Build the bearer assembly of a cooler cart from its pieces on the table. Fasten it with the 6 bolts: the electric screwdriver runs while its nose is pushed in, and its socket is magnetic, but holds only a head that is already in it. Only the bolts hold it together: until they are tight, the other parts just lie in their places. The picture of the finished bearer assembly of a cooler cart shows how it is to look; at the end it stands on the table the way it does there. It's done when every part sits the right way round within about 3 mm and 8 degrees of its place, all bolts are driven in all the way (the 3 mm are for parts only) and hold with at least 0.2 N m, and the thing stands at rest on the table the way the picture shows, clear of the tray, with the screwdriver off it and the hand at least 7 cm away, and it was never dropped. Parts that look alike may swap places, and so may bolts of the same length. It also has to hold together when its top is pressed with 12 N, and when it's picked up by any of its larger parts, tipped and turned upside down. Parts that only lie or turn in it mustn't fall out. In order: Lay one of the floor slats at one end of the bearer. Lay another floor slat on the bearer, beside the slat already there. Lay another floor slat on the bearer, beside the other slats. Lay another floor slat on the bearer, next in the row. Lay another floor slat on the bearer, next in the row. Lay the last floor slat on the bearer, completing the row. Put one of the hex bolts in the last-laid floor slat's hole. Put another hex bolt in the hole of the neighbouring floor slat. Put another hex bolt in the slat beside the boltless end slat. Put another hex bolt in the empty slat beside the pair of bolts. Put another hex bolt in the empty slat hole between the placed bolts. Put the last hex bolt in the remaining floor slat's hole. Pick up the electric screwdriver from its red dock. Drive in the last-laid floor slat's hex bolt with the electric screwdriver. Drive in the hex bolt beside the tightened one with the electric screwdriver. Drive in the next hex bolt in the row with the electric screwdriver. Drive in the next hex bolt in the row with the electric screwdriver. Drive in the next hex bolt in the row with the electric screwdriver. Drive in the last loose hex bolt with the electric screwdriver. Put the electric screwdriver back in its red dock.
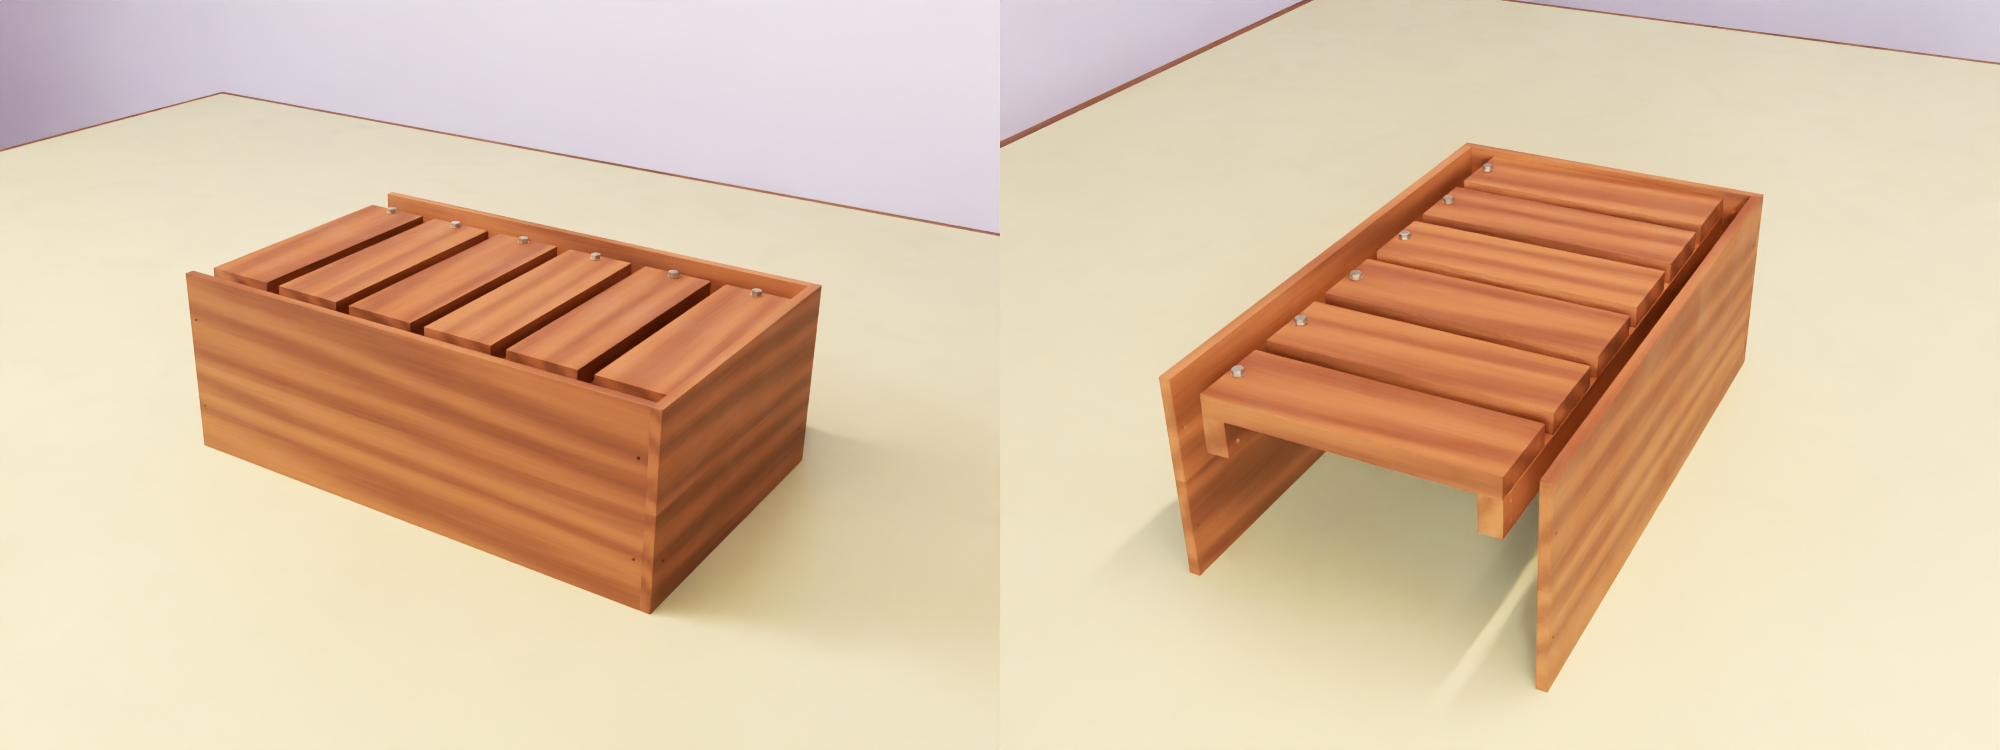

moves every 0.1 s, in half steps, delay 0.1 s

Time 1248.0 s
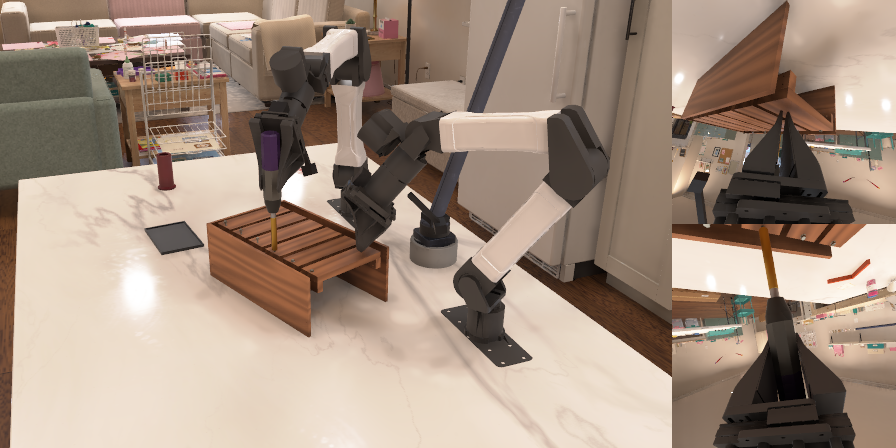C523 R470611549473552419595499467030 L509641550439579504486494401005

hold
hold
hold
hold
R521614548
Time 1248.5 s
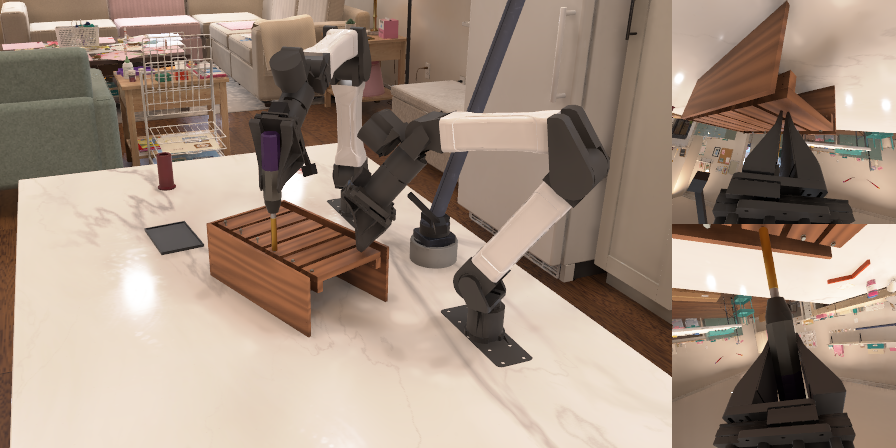C523 R470611549473552419595499467030 L509641550439579504486494401005

hold
hold
hold
R521614548
hold
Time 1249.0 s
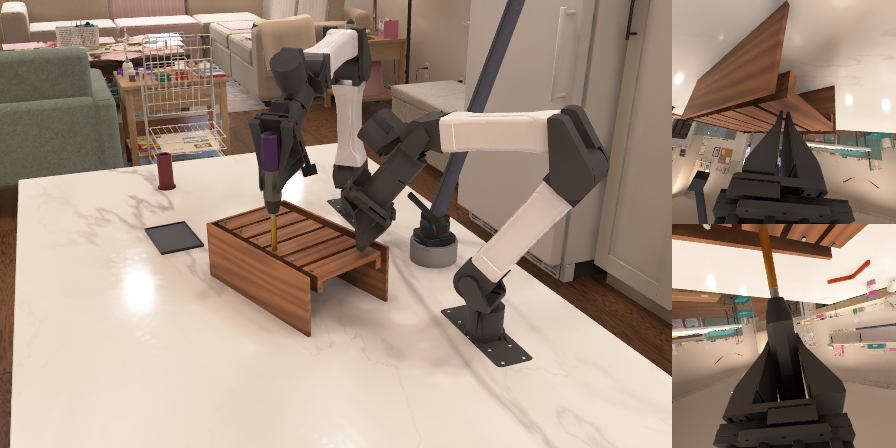C523 R470611549473552419595499467030 L509641550439579504486494401005

hold
hold
hold
hold
R521614548
